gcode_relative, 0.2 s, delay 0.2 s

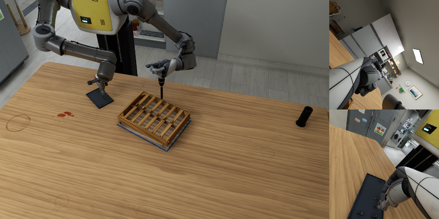R 437 148 812, 3 -3 -100, -76 -65 -1, 0, tips 18 41 122, 19 60 124, 7 47 80, -11 44 72. L 452 425 1061, 20 -96 17, -97 -22 -10, 0, tips 25 -82 121, 25 -85 102, 5 -35 63, -12 -33 58. Base. Camera 1395 764 1816, -66 -18 -73, -25 97 -1

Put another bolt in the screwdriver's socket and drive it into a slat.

T2 G91 G1 X-0.4 Y-0.2 Z-1.1
